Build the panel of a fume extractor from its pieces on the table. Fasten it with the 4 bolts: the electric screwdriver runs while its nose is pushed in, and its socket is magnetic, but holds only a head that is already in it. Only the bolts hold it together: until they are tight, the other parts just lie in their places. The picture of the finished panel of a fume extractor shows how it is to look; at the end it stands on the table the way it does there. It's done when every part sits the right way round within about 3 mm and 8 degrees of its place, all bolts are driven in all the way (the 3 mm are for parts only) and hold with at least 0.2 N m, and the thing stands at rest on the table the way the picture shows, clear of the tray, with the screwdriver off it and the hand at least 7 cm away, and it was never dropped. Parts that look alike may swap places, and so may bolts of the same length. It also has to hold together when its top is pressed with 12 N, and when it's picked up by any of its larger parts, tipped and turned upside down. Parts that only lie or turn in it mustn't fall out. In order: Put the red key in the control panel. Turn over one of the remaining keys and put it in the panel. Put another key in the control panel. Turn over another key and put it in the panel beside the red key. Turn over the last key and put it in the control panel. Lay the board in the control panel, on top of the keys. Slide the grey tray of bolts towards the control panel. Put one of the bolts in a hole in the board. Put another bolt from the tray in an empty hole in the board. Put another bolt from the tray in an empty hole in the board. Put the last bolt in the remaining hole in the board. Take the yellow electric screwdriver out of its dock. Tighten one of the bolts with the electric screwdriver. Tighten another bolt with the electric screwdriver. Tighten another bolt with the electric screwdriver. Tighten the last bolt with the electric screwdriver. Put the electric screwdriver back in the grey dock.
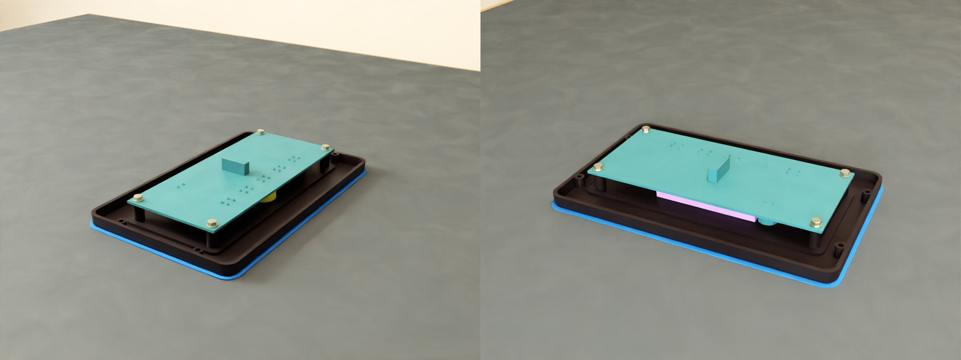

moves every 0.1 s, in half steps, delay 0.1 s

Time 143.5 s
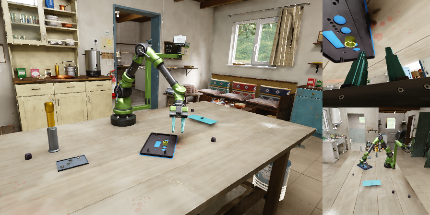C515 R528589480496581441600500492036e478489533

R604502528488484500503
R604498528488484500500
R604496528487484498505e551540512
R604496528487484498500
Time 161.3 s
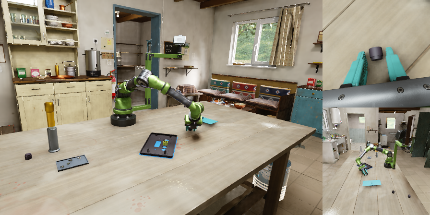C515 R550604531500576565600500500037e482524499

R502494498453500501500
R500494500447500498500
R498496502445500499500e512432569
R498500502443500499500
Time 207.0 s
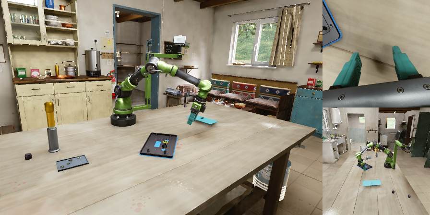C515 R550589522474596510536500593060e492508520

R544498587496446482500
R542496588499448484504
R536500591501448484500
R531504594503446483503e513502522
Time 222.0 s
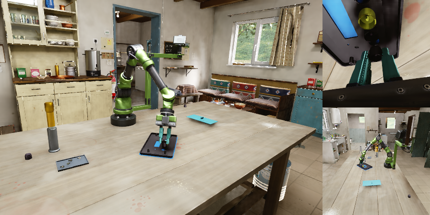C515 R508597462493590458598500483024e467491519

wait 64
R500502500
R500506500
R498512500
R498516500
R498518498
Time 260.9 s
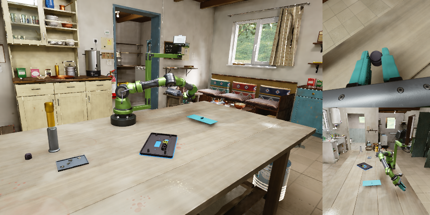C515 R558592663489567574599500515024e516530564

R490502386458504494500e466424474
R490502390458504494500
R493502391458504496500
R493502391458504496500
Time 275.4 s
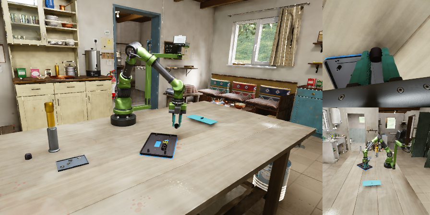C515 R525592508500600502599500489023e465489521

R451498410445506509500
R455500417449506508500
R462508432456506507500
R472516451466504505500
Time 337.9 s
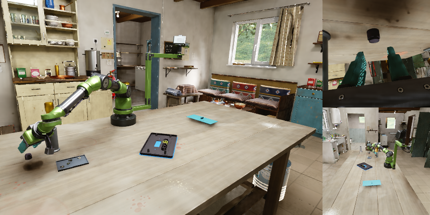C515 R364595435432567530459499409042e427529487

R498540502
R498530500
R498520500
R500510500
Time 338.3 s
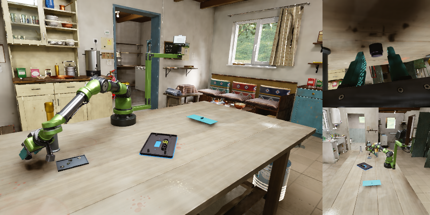C515 R363602436432567530459499409042e426533486

R500504500
hold
R500500500500500500460
R500500500500500500460
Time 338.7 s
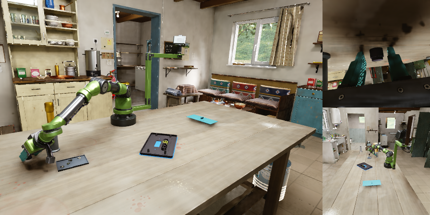C515 R363604436432567530459499409042e426534485

R500500500500500500460
R500500500500500500466
hold
hold
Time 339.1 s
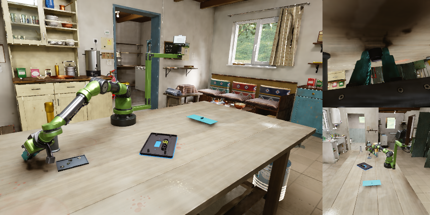C515 R363604436432567530459499409024e426534485

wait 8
R500496500
R500488500
R502472500
R505456497500500498500
R518446490498500492500
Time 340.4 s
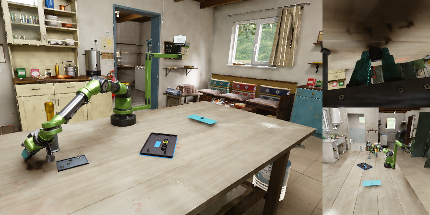C515 R363601436432567530459499409024e426532486

R535442483495500487500
R558448474492500481500
R575458469489502474500
R588470468486498468500
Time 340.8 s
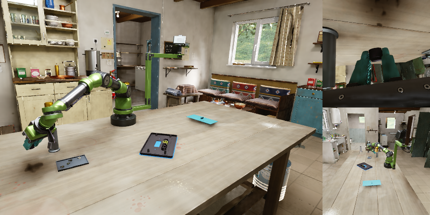C515 R371589432438574527459500409024e428525488

R594478471485492464500
R598490480486484462500
R599502495486478460500e489434539
R602508508487472456500
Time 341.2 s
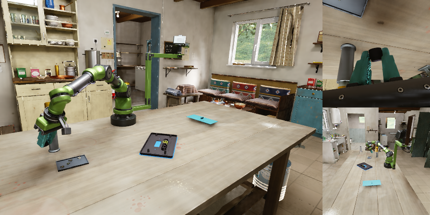C515 R391584426458589516465500406024e430516491

R604510518489468453500
R601512527493468453500e490448543
R598512531495468454500e501460535
R594512532497468454500e505474524
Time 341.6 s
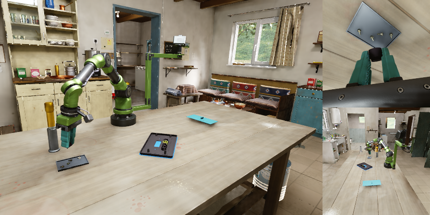C515 R413587430488599502487500401024e427503501

R590514533501466453500e502486512
R585516536505466452500e498498502
R583516539507466454500e497506495
R580514543509468453500e494514489
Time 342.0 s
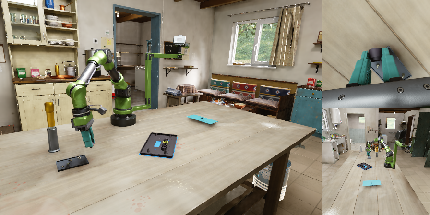C515 R433590437521598503512500401024e427499505

R577512550513468455500e495518485
R569514549514468458500
R560522545515470462500e495534473
R544532536513478471500
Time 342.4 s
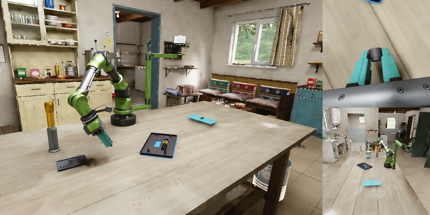C515 R449592447549585519536500407024e426503502

R530542527508486480500
R515544515504492489500
R505540505
R500528498
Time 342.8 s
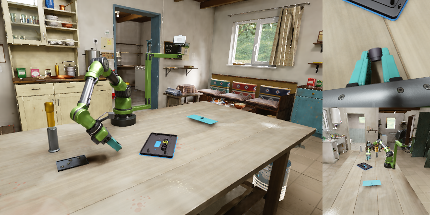C515 R456601453559574531547500412024e425510496

R498516498
hold
R498504500500500502500
hold
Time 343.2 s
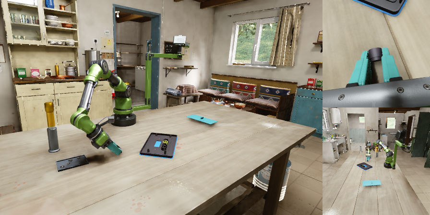C515 R456604453559574531547500412024e424512495

hold
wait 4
R498504500500500500515
R498504500500500500513
hold
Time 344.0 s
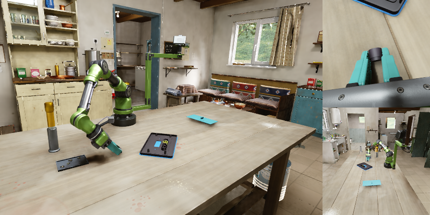C515 R456604453560574532547500412024e424513495

hold
hold
R498502502500500502500
R498502502499500506500
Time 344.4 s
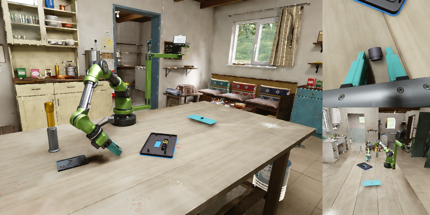C515 R456604452560574531547500412036e424513495

R496500503494500511500
R496496501488500521500
R498494498482500532500
R502494500478500543500
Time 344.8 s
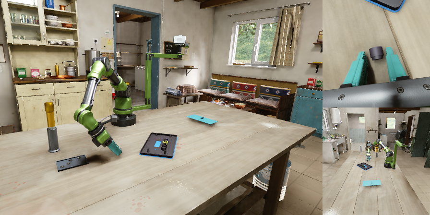C515 R455604453550582527547500412037e427509497

R502496500475500550500
R502498500473500550500
R502498500473500550500
R502498502473500550500
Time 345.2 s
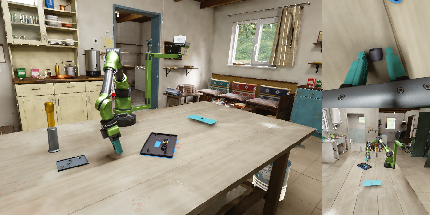C515 R456603453518598509547500412037e441497505

R502498502473500550500
R502498502473500550500
R504498501473500550500
R504498501473500550500
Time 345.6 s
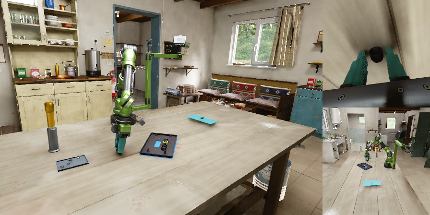C515 R456603453481598490547500412037e459492513

R502498502473502550500
R504498501473502550500
R506498501475500548500
R506496501480500541500
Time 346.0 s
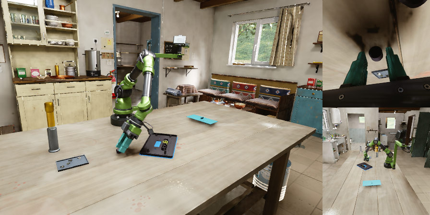C515 R457603453448581472547500412037e483498522

R504496501485500527500
R502498502491500514500
hold
R500500500500500502500
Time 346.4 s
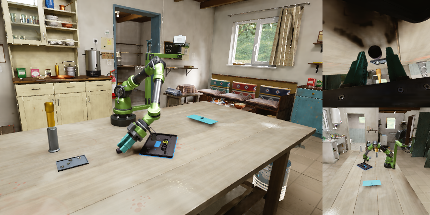C515 R458602453435567465547499412037e497508528

hold
hold
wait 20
R500502500
R498504500
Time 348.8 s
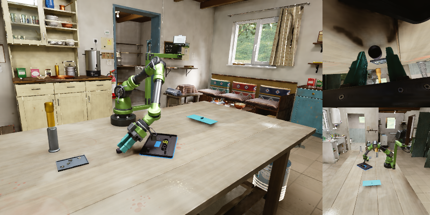C515 R458602453434567465547500412037e497508528

R498506500
R498508500
R498510500
hold
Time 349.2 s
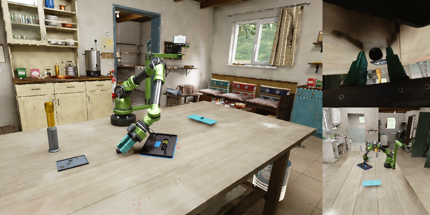C515 R457603453434567465547500412037e497509528

hold
R500500502500500500463
hold
R500500500
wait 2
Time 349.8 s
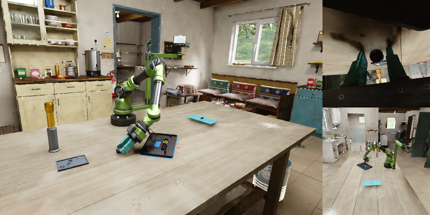C515 R457604454434567465547500412037e498509527

hold
hold
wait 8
R500496500
R500488500500500498500
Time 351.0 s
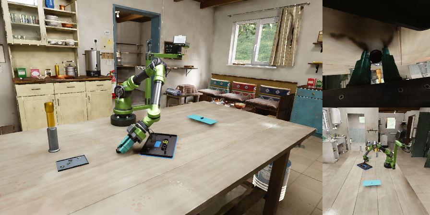C515 R457604453434567465547500412024e498509527

R500476500501500496500
R502466502505498493500
R509462504507496486500
R518462511511492482500
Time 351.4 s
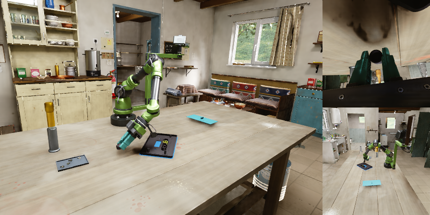C515 R458598454438570466548500412024e494504529

R532468518516486476500
R544478526520482469500
R553486532524478467500
R559494539527474464500
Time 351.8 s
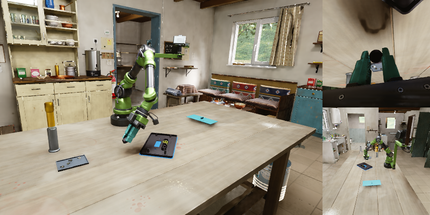C515 R465592458457585470557500418024e481492531

R561498541530472466500
R559498541532472465500
R559498539534472467500
R558498537537472468500
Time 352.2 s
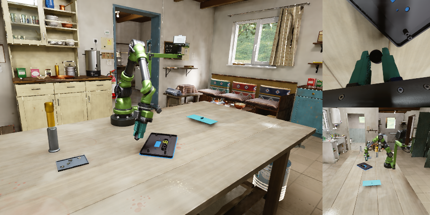C515 R478591467485598484573500432024e467485531

R559498539537472472500
R558498544538472474500
R558500544540472476500
R559500541542472475500
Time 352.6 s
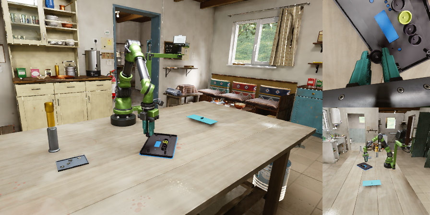C515 R491591476506599511586501449024e462485526

R559498541543472479500
R557498542543472481500
R555500540542474486500
R552502537538476488500
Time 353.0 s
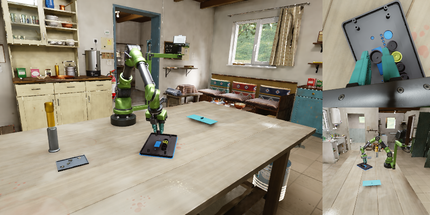C515 R503590485514589543595500468024e464492516

R542510528533480489500
R531518522525484493500
R521522514518490496500
R514522507510494498500
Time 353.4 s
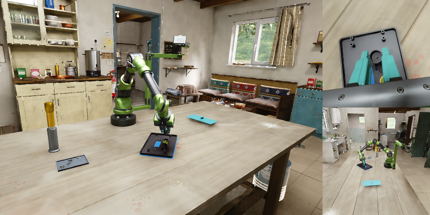C515 R512593490512576564598500482024e468502506

R504518501
R502512500
hold
R500502498
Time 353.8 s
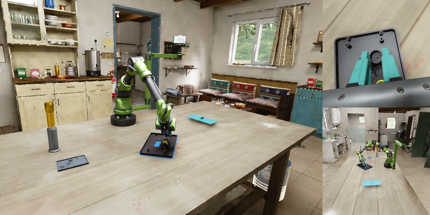C515 R513596491511574566599500483024e470507503

hold
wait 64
R500502500
R500506500
R500512500
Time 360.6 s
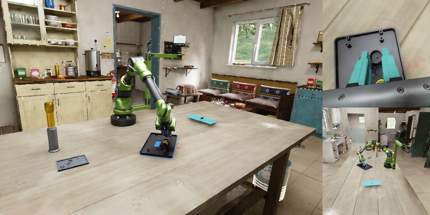C515 R513596491511575566599500483024e470507503

R500518502
R500520502
R500516502
R502512502
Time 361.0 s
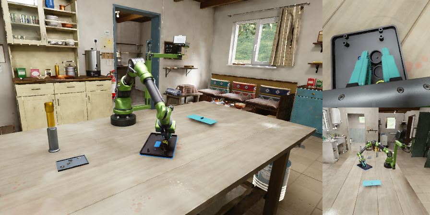C515 R513600491511574566599500483024e471509502

R500510502
R500508500
R500506500
R500508500
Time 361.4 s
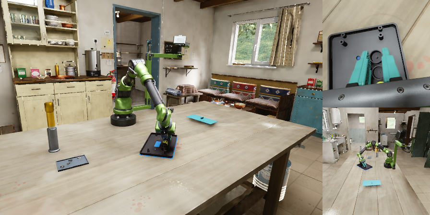C515 R513602491511574566599500483024e471510502

R500506500
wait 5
R500500500500500500515
R500500500500500500508
hold
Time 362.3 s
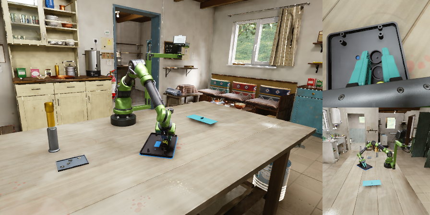C515 R513603491511574566599500483024e471510501

hold
hold
hold
hold
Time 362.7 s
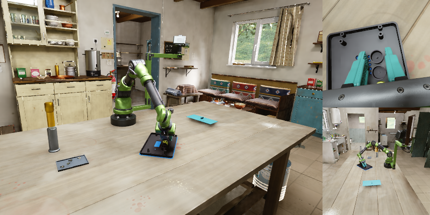C515 R513603491511574566599500483032e471510501

hold
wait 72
R500494500
R500484500
R498470502
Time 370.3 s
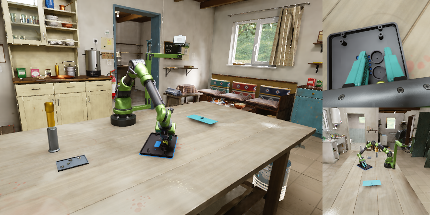C515 R513602491511574566599500483032e471510501

R503460505
R512454508496502501500
R522454516494504501500
R536460526492508502500
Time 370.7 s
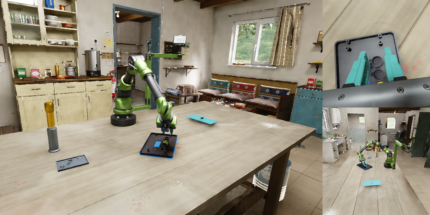C515 R514593492512576564598500482032e470505505

R548470537488512502503
R558482548484514503500
R564490555483516505500
R567496562483518505500
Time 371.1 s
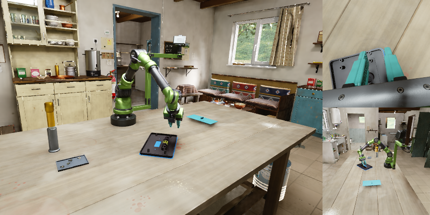C515 R525588501515582555596500473032e472497514

R566498566483518505495
R565496571483516505500
R565496573481516508500
R565498573481518508504
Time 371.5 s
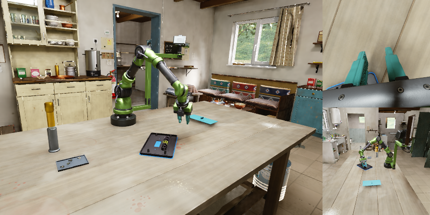C515 R540587516517589542592500461035e477492526

R563500573483518507500
R560500578483518507500
R559502582484516509500
R558502584484518509500
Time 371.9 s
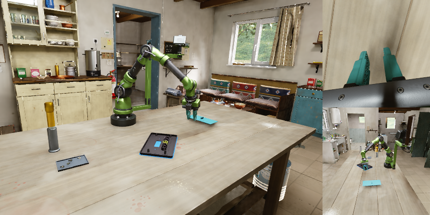C515 R553587532516595528586500450029e483490539

R556500585484518509500
R554498589486518511503
R555498591486518511500
R553494593484518511500e540532557
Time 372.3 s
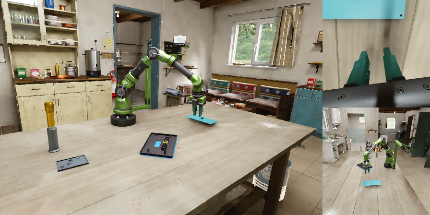C515 R565587551511598515579501439029e490493552

R549492594486516511495e540538545
R542496588488516511500e540542529
R533502573490514510494e538544519
R523506557491510508504e531540514
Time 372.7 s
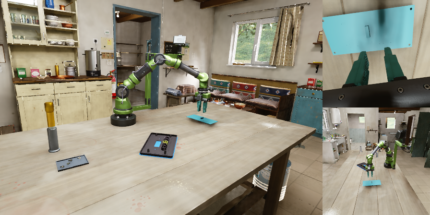C515 R575586570503600504572500430032e499500562

R516508542495506505500
R509508525496504503500e513518506
R504508509
hold
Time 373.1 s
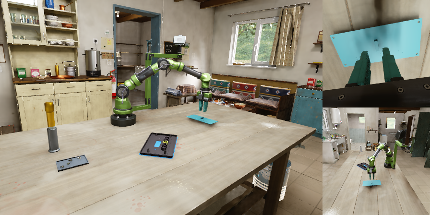C515 R578587578500600499568500427026e505507565

hold
hold
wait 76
R500502500
R500510500
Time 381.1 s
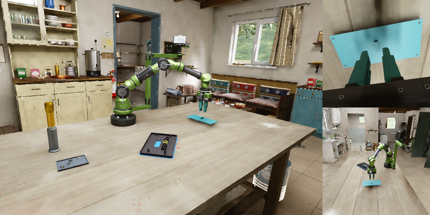C515 R578588578500600500568500427026e505508565

R498524500e506508487
R498540498
R499550496
R499550496
